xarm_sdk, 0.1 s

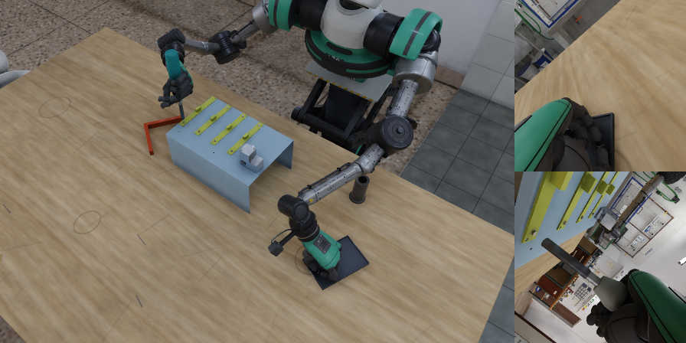R 635 -241 261, 98 16 -8, -17 98 -11, 0, tips 15 53 119, 23 43 123, 5 36 118, -9 39 72, -22 38 69. L 682 297 -1, 0 -1 -100, 2 -100 1, 2, tips 18 -34 107, 18 -60 108, 6 -44 74, -10 -40 66, -21 -39 60. Base. Camera 1151 454 1013, -50 -38 -78, -60 80 -1
right.set_servo_cartesian([634.7, -241.4, 261.3, -125.5, 82.1, -115.8])
right.set_gripper_position(0)
right.move_thumb(15.3, 52.8, 119.1)
right.move_index(22.5, 42.8, 122.8)
right.move_middle(4.6, 36.0, 117.7)
right.move_ring(-9.5, 39.0, 71.7)
right.move_little(-21.7, 37.5, 69.1)
left.set_servo_cartesian([682.4, 297.0, -1.0, 179.6, 0.0, 1.3])
left.set_gripper_position(22)
left.move_thumb(17.6, -34.2, 106.6)
left.move_index(18.1, -59.8, 107.6)
left.move_middle(5.9, -43.5, 74.0)
left.move_ring(-9.7, -40.0, 65.7)
left.move_little(-21.3, -38.7, 59.6)
base.move(0.0, 0.0, 0.0)

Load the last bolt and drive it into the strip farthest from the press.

right.set_servo_cartesian([634.2, -241.3, 262.0, -127.8, 81.8, -118.1])
right.move_thumb(29.3, 76.6, 102.2)
right.move_index(14.4, 22.7, 109.8)
right.move_middle(3.9, 31.6, 114.3)
right.move_ring(-9.6, 40.2, 65.6)
right.move_little(-20.5, 39.2, 59.7)
left.set_servo_cartesian([682.6, 297.0, -3.0, 179.8, 0.2, 1.3])
left.set_gripper_position(20)
left.move_thumb(17.6, -34.6, 106.3)
left.move_index(18.5, -60.1, 108.1)
left.move_middle(5.8, -43.5, 73.7)
left.move_ring(-9.8, -40.0, 65.8)
left.move_little(-21.2, -38.7, 59.6)
